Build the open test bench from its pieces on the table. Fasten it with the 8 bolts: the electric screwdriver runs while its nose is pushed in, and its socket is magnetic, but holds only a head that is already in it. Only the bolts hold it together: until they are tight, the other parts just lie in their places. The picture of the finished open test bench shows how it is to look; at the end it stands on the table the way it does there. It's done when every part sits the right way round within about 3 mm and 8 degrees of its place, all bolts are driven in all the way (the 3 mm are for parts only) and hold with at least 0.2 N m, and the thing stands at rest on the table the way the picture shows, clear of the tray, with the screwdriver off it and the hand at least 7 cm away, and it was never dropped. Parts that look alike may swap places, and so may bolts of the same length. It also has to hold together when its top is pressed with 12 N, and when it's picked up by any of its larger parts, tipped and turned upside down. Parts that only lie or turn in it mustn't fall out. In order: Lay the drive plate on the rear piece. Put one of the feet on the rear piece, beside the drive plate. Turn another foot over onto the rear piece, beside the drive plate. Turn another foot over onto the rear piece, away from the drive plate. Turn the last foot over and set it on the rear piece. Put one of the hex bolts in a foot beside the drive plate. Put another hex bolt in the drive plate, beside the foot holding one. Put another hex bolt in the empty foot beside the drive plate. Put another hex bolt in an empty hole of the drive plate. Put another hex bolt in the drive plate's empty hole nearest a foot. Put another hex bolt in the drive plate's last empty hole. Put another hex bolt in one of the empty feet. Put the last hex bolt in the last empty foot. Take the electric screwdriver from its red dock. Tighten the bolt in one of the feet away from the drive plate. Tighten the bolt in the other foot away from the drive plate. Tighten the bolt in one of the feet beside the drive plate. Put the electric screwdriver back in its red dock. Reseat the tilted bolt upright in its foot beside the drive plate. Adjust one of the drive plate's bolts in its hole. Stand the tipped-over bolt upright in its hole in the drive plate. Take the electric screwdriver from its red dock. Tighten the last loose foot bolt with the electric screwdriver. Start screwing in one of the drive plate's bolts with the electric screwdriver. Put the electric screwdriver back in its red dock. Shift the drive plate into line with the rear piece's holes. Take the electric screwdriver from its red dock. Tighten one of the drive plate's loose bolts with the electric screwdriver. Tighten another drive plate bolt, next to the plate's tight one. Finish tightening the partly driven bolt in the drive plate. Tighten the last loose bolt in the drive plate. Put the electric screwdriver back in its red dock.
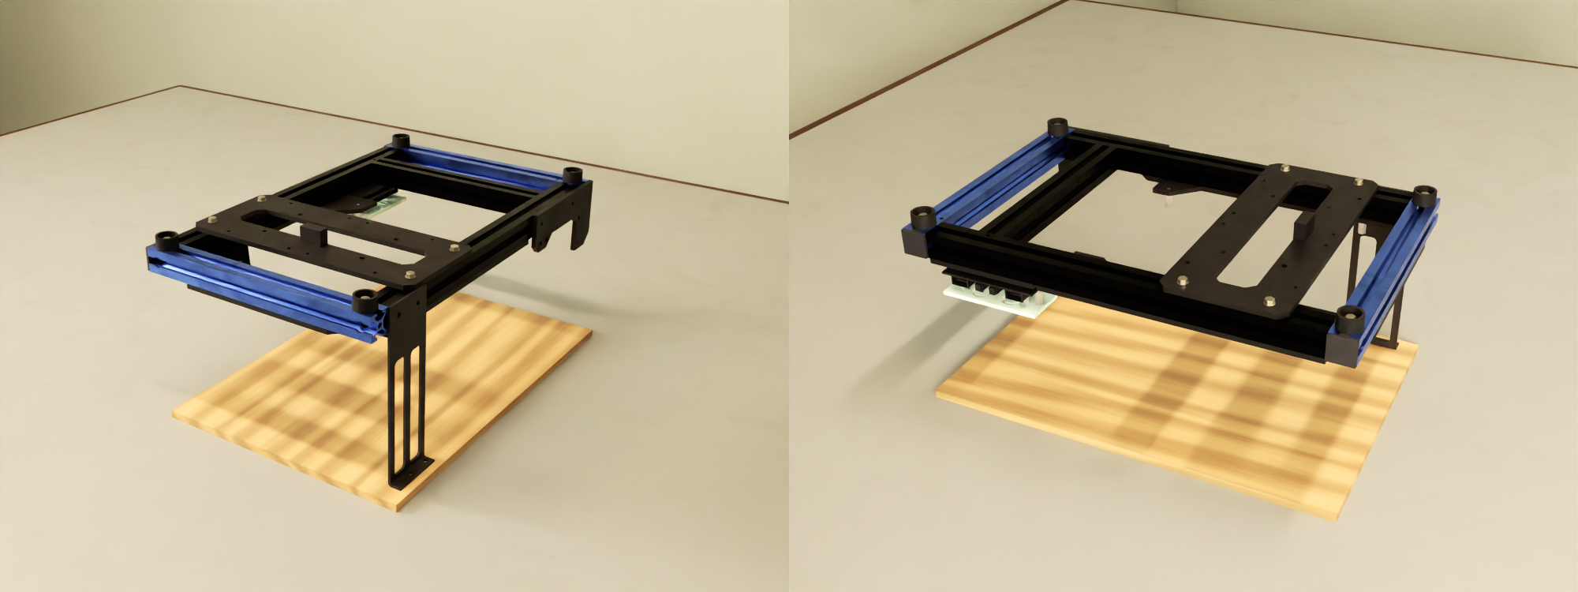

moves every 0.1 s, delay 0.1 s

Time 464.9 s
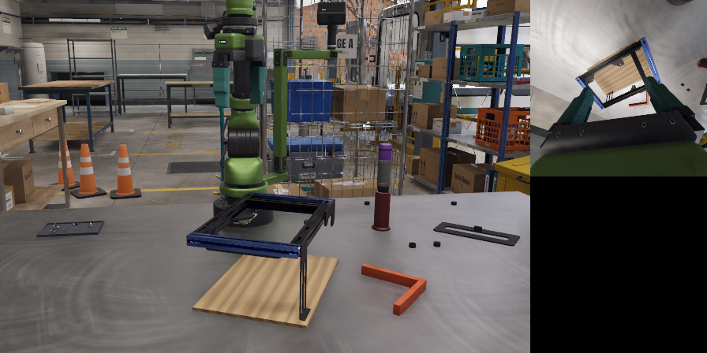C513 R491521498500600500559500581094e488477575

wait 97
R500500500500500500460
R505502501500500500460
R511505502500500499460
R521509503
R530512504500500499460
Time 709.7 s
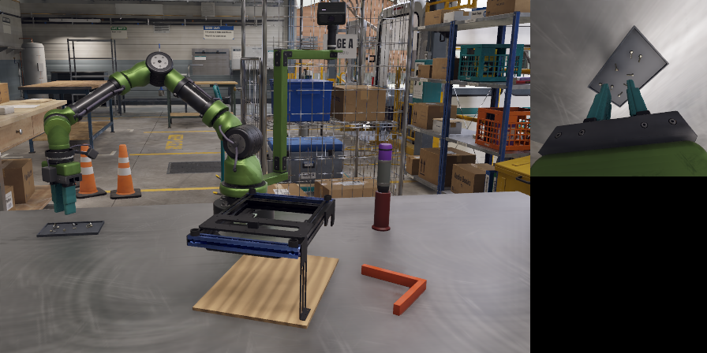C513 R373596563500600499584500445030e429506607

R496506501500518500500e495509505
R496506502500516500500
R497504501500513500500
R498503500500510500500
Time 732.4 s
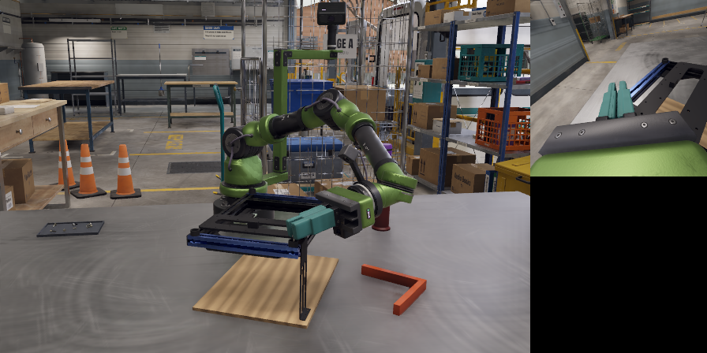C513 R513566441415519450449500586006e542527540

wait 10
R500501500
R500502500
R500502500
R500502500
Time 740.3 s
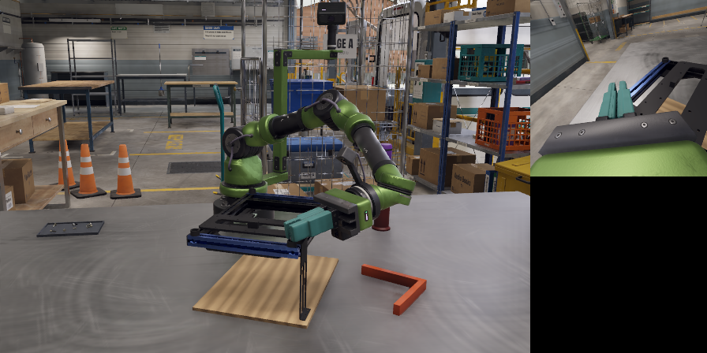C513 R513567441415519450449500586006e542527539

hold
hold
hold
hold
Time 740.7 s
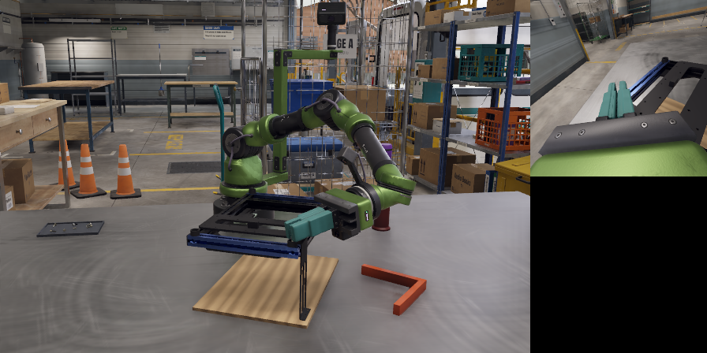C513 R513567441415519450449500586006e542527540

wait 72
R500500500500500500514
R500500500500500500509
hold
hold
hold
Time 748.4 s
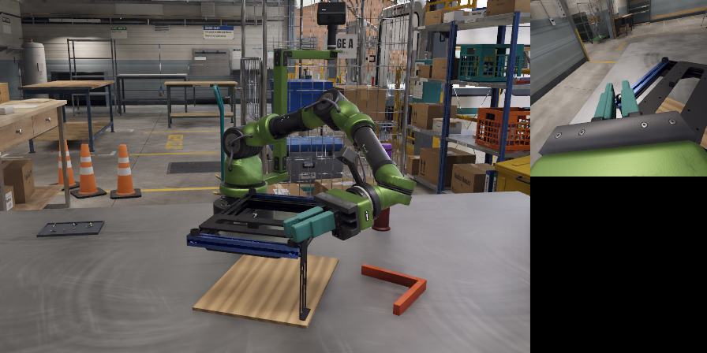C513 R513567441415519450449500586015e542527540

hold
R500499500
R499493500
R497487501498501499500
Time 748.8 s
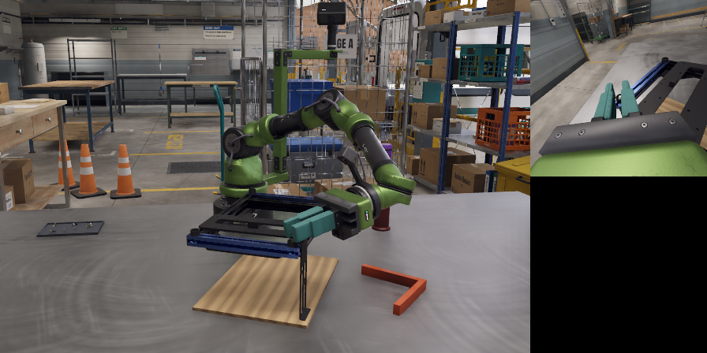C513 R513566441415519450449500586015e542527540

R494484504494502497500
R490484508490503495515
R486485510486503494500
R483486512484504493500
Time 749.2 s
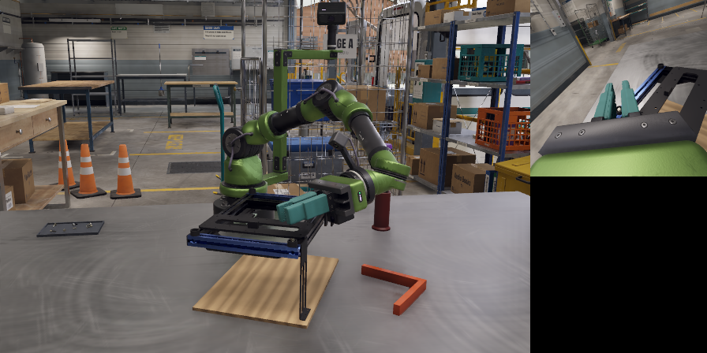C513 R509559444415518451452513587015e541522542

R482488513484504493500
R481489513484505493500
R482490514485505492500
R482491515485505492500
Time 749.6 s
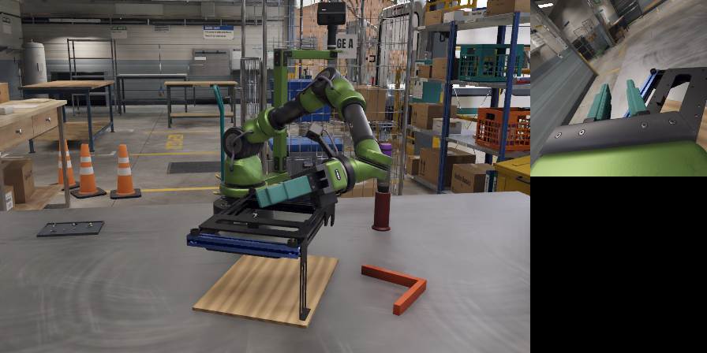C513 R501554449414516452461539583030e541515547

R481492515484505493500
R480492513484505492500
R481493514485505492500
R481494516485505492500
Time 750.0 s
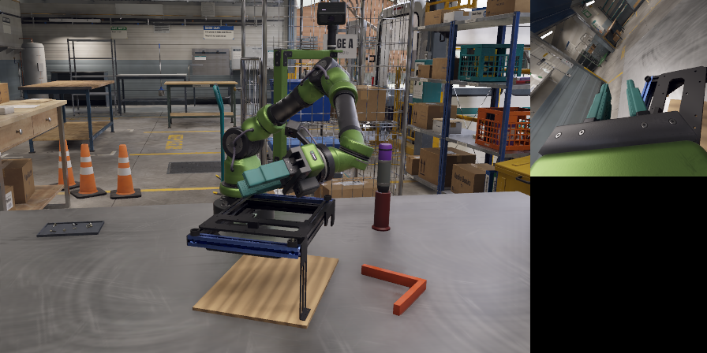C513 R493550455412516455473562573030e540509552

R481493515485506492500e493486508
R481493514485506492500
R479494515485506492500
R479495517485506491500
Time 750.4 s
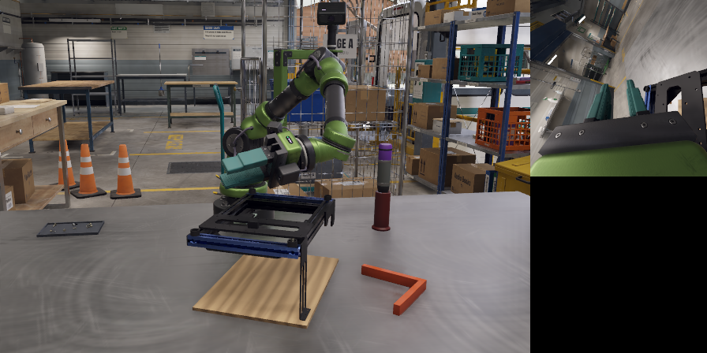C513 R484547462411517458488580558030e537504555

R479495518485506491500
R478495517485506492500
R477496516485506492500
R478497516485506491500
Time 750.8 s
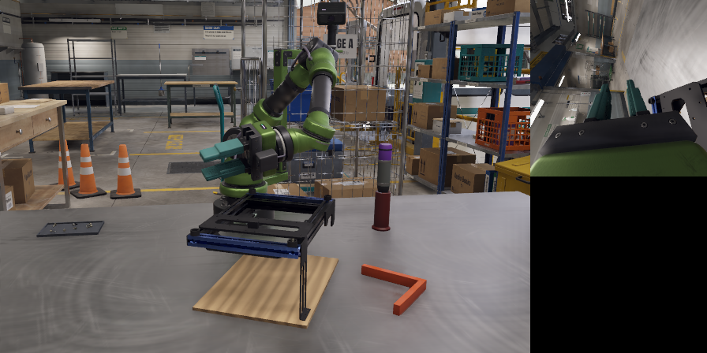C513 R474545470409520462504592538030e534498559

R478497517486507491500
R478498517486507491500
R478499518486507491500
R479499518486507492500
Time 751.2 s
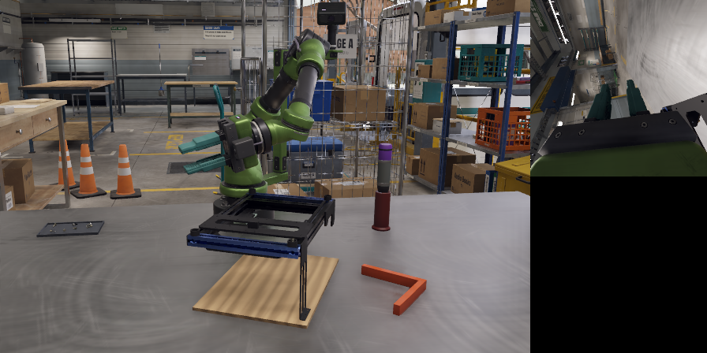C513 R464544477409525466520597516030e529493563

R480501518486507491500
R480502518486507491500
R478501518487508491500
R478501518487508491500
